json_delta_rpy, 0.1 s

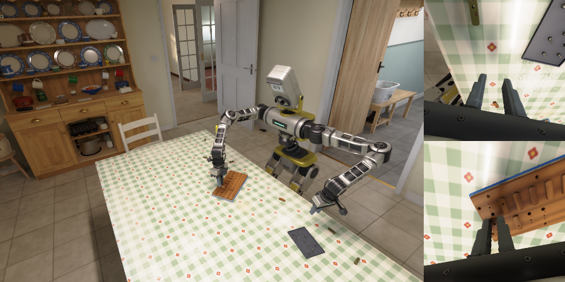R 550 -14 75, -1 9 -100, -94 -35 -2, 11. L 297 434 79, 1 -33 -95, 97 -24 9, 28. Base. Camera 1138 885 936, -46 -76 -47, -84 54 -5

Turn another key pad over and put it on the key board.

{"right": {"position": {"x": 3.2, "y": -1.8, "z": -8.5}, "rotation": {"roll": -1.1, "pitch": 0.0, "yaw": 2.3}, "grip": 0.00}, "left": {"position": {"x": -6.0, "y": 17.6, "z": -7.5}, "rotation": {"roll": 4.7, "pitch": 0.6, "yaw": 3.8}}}
